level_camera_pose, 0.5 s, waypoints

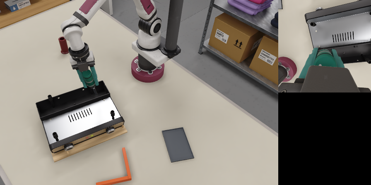R -179 755 690, 13 99 -5, -98 12 -18, 34. Camera 970, 1 76 65, 100 -1 0
R455689422513599495402512482034

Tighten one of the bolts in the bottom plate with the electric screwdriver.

R461693422515599495403513482000
